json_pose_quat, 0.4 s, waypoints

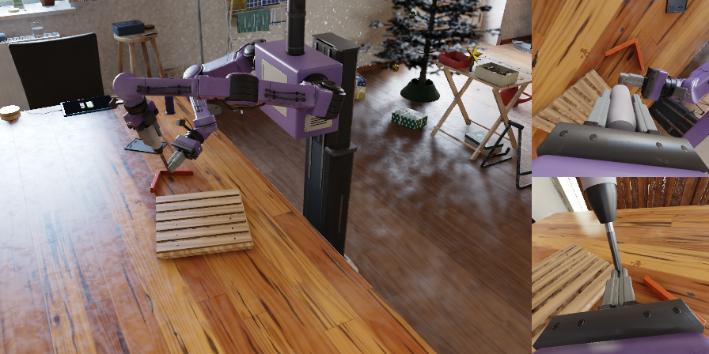R 521 -6 99, 79 45 -41, 49 -87 0, 3. L 575 24 239, -29 -18 -94, -81 -47 34, 37. Base. Camera 883 1519 987, -37 -77 -52, -90 43 0
{"right": {"position": [0.521, -0.006, 0.099], "rotation": [0.140, -0.810, -0.214, -0.527], "gripper": 0.003}, "left": {"position": [0.575, 0.024, 0.239], "rotation": [0.154, 0.854, -0.491, -0.083], "gripper": 0.037}, "base": [0.000, 0.000, 0.000]}

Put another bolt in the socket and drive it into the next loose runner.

{"right": {"position": [0.522, -0.006, 0.099], "rotation": [0.140, -0.809, -0.216, -0.529], "gripper": 0.000}, "left": {"position": [0.574, 0.022, 0.237], "rotation": [0.157, 0.853, -0.491, -0.083], "gripper": 0.027}}
